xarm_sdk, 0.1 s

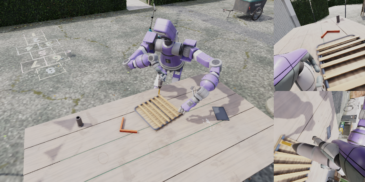R 493 69 191, 76 12 -64, -36 90 -26, 0, tips 71 93 79, 21 35 82, 4 37 72, -12 43 47. L 615 294 76, -13 -28 -95, -91 42 0, 4, tips 18 -33 106, 18 -61 108, 6 -44 74, -10 -40 66. Base. Camera 1595 383 1063, -69 -33 -64, -43 90 -1
right.set_servo_cartesian([493.1, 69.3, 191.0, -158.1, 46.5, -141.7])
right.set_gripper_position(0)
right.move_thumb(70.8, 92.8, 78.6)
right.move_index(20.9, 35.2, 82.2)
right.move_middle(4.5, 37.4, 71.9)
right.move_ring(-12.2, 42.6, 47.0)
left.set_servo_cartesian([614.8, 293.7, 75.9, -180.0, -18.2, -114.7])
left.set_gripper_position(39)
left.move_thumb(17.7, -32.8, 106.3)
left.move_index(17.9, -60.7, 108.2)
left.move_middle(6.5, -43.6, 73.8)
left.move_ring(-10.0, -39.8, 66.0)
base.move(0.0, 0.0, 0.0)

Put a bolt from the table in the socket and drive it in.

right.set_servo_cartesian([492.4, 69.3, 193.9, -158.1, 46.4, -141.7])
right.move_thumb(64.6, 95.4, 80.7)
right.move_index(21.0, 34.5, 76.4)
right.move_middle(5.4, 39.3, 65.8)
right.move_ring(-13.1, 45.3, 46.4)
left.set_servo_cartesian([614.6, 293.6, 76.1, -179.9, -18.1, -114.8])
left.set_gripper_position(41)
left.move_thumb(17.7, -32.6, 106.3)
left.move_index(17.7, -60.9, 108.2)
left.move_middle(6.4, -43.6, 73.9)
left.move_ring(-10.0, -39.8, 66.1)
